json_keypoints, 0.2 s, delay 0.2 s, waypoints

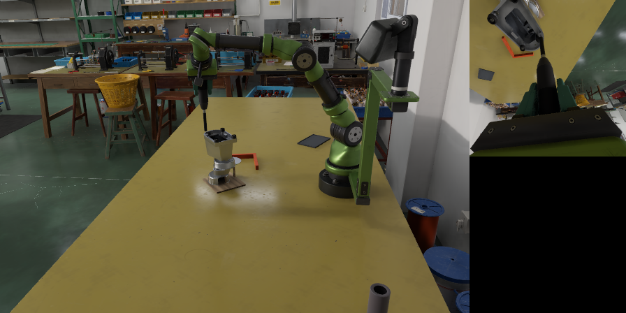R 494 -6 355, 16 -55 -82, 96 28 1, 37. Camera 173 1244 648, 16 -91 -39, -99 -16 -4
{"arm": {"points": [474.5, 59.2, 453.2, 466.9, -14.3, 354.5, 521.5, 1.5, 354.8]}}

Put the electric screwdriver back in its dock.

{"arm": {"points": [476.3, 60.2, 451.2, 485.0, -8.5, 352.7, 504.4, -2.8, 352.6]}}
